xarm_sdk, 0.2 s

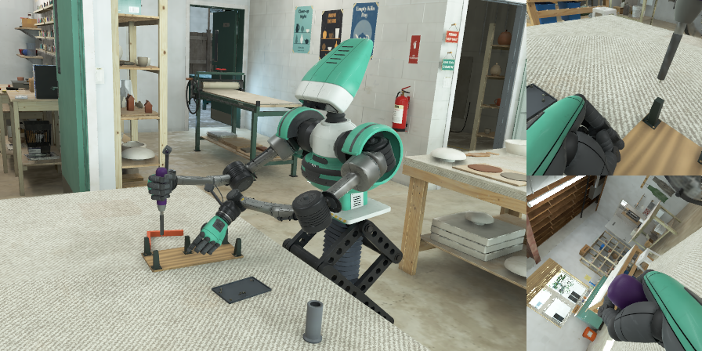R 635 29 295, -27 96 12, 96 26 9, 0, tips 35 62 103, 20 35 71, 5 36 68, -9 32 63, -22 31 60. L 560 -30 54, 56 -32 -76, -50 -86 0, 0, tips 21 -44 81, 17 -47 124, 6 -43 74, -10 -40 66, -22 -39 60. Base. Camera 1073 1337 686, -47 -84 -25, -88 48 5
right.set_servo_cartesian([635.5, 29.4, 294.7, 35.3, -81.5, -110.1])
right.set_gripper_position(0)
right.move_thumb(35.5, 62.4, 103.4)
right.move_index(19.6, 35.2, 71.4)
right.move_middle(5.5, 36.2, 68.2)
right.move_ring(-9.1, 32.5, 63.0)
right.move_little(-22.0, 31.4, 59.9)
left.set_servo_cartesian([559.7, -29.7, 53.9, -179.9, -40.1, -30.2])
left.set_gripper_position(0)
left.move_thumb(20.6, -43.9, 80.5)
left.move_index(17.4, -46.7, 124.2)
left.move_middle(5.7, -43.5, 73.9)
left.move_ring(-9.6, -39.9, 66.0)
left.move_little(-22.2, -39.2, 59.8)
base.move(0.0, 0.0, 0.0)

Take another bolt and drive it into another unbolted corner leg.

right.set_servo_cartesian([635.6, 32.9, 274.2, 36.8, -81.7, -111.6])
right.move_thumb(34.2, 64.9, 102.2)
right.move_index(20.7, 45.2, 54.5)
right.move_middle(6.5, 45.2, 57.2)
right.move_ring(-11.1, 44.3, 54.8)
right.move_little(-22.3, 42.3, 48.9)
left.set_servo_cartesian([559.5, -29.8, 54.0, -179.8, -40.1, -30.2])
left.move_thumb(20.6, -44.0, 80.6)
left.move_index(16.9, -48.3, 125.0)
left.move_middle(5.7, -43.5, 74.0)
left.move_ring(-9.6, -39.9, 66.1)
